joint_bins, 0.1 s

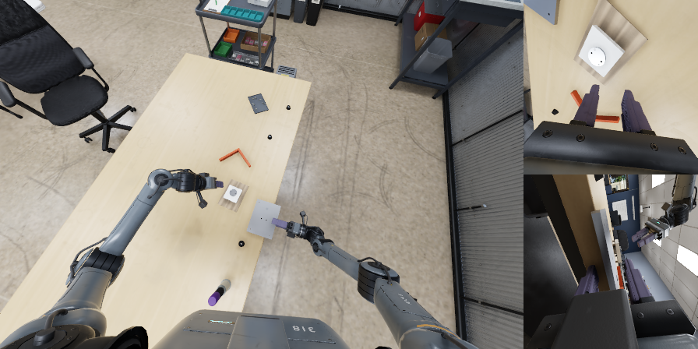R joints 16 21 -87 39 25 65 -50, 316 -52 5, 24 97 -1, 0 1 100, 44. L joints 10 37 -23 94 -64 -38 99, 454 234 114, 26 -29 -92, -8 94 -32, 36. Torso joints 559. Base. Camera 216 4 907, 36 2 -93, 7 -100 0

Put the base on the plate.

127 131 128 130 129 129 128 118 128 128 128 128 128 128 128 98 128 128 128 128
